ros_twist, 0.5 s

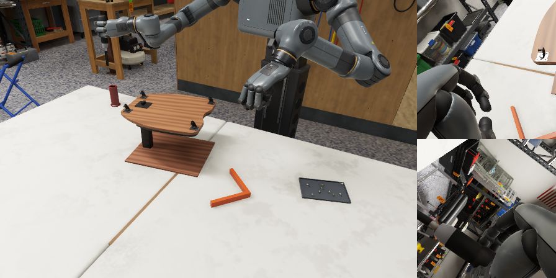R 509 -555 1116, -1 -100 -10, 100 -1 -3, 27, tips 17 24 123, 25 67 125, 6 67 125, -14 67 121. L 559 262 1041, 0 0 -100, -96 27 0, 0, tips 17 -35 107, 25 -58 109, 6 -44 75, -13 -40 67. Base. Camera 1197 638 1406, -64 -55 -54, -66 75 2

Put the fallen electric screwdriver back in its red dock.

right_twist: {linear: {x: 0.005, y: -0.002, z: -0.080}, angular: {x: 0.06, y: 0.05, z: 0.00}}
right_gripper: {position: 0.012}
right_thumb: {thumb_x: 0.000, thumb_y: 0.000, thumb_z: 0.000}
right_index: {index_x: 0.000, index_y: 0.000, index_z: 0.000}
right_middle: {middle_x: 0.000, middle_y: 0.000, middle_z: 0.000}
right_ring: {ring_x: 0.000, ring_y: 0.000, ring_z: 0.000}
left_twist: {linear: {x: 0.000, y: 0.000, z: 0.000}, angular: {x: 0.00, y: 0.00, z: 0.00}}
left_gripper: {position: 0.000}
left_thumb: {thumb_x: 0.000, thumb_y: 0.000, thumb_z: 0.000}
left_index: {index_x: 0.000, index_y: 0.000, index_z: 0.000}
left_middle: {middle_x: 0.000, middle_y: 0.000, middle_z: 0.000}
left_ring: {ring_x: 0.000, ring_y: 0.000, ring_z: 0.000}
cmd_vel: {linear: {x: 0.000, y: 0.000}, angular: {z: 0.000}}
